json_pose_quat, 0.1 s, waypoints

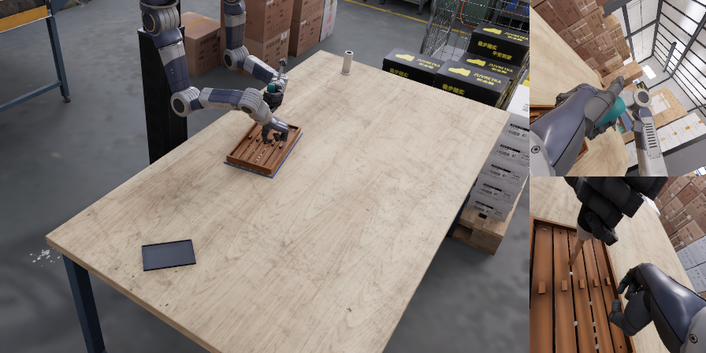R 527 -127 65, 0 0 -100, 48 88 0, 4, tips 18 33 106, 18 61 108, 6 44 75, -10 40 66, -21 39 60. L 429 -91 212, -28 -93 22, -96 29 0, 0, tips 65 -96 78, 21 -42 87, 5 -34 77, -11 -31 70, -30 -51 77. Base. Camera 1277 -1450 1115, -40 68 -62, 83 55 7
{"right": {"position": [0.527, -0.127, 0.065], "rotation": [0.001, 0.247, 0.969, 0.000], "gripper": 0.004, "thumb": [0.018, 0.033, 0.106], "index": [0.018, 0.061, 0.108], "middle": [0.006, 0.044, 0.075], "ring": [-0.010, 0.040, 0.066], "little": [-0.021, 0.039, 0.060]}, "left": {"position": [0.429, -0.091, 0.212], "rotation": [0.627, 0.373, -0.501, 0.466], "gripper": 0.000, "thumb": [0.065, -0.096, 0.078], "index": [0.021, -0.042, 0.087], "middle": [0.005, -0.034, 0.077], "ring": [-0.011, -0.031, 0.070], "little": [-0.030, -0.051, 0.077]}, "base": [0.000, 0.000, 0.000]}

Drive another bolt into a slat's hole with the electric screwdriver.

{"right": {"rotation": [0.001, 0.247, 0.969, -0.001], "thumb": [0.017, 0.034, 0.106], "index": [0.018, 0.060, 0.107]}, "left": {"position": [0.429, -0.091, 0.211], "rotation": [0.627, 0.372, -0.502, 0.465], "thumb": [0.064, -0.095, 0.081], "index": [0.022, -0.043, 0.081], "middle": [0.005, -0.037, 0.073], "ring": [-0.011, -0.032, 0.067]}, "base": [0.000, 0.001, 0.000]}
